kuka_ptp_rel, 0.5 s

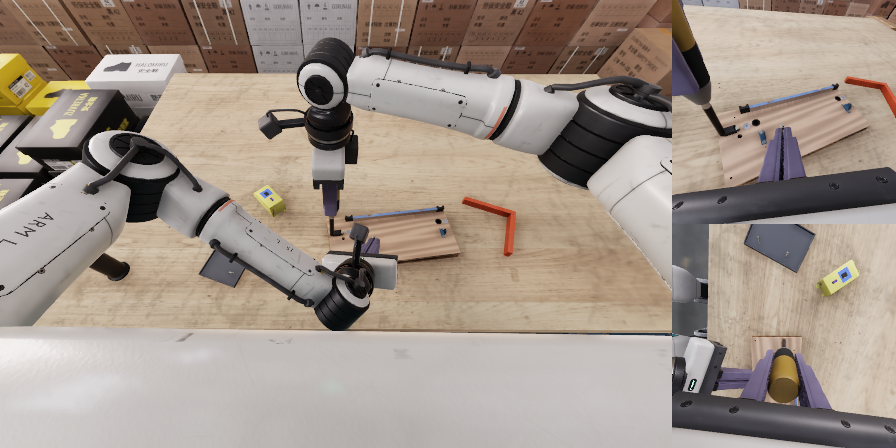R joints 79 8 -85 83 79 -92 -16, 457 16 162, 0 0 -100, 100 0 0, 34. L joints 72 3 -123 108 10 -77 -50, 412 -82 59, 69 -30 -66, -18 -95 24, 2. Torso joints 406. Base. Camera 138 1 599, 52 1 -86, 1 -100 0

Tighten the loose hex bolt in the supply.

R: PTP_REL {A1 0.28, A2 -0.07, A3 0.16, A4 -0.03, A5 0.25, A6 -0.27, A7 0.02}
R: GRIP(24.3)
L: PTP_REL {A1 1.07, A2 -4.91, A3 -5.48, A4 -7.54, A5 -3.28, A6 5.25, A7 -11.71}
L: GRIP(2.9)
SET_torso({t1 -3.0})
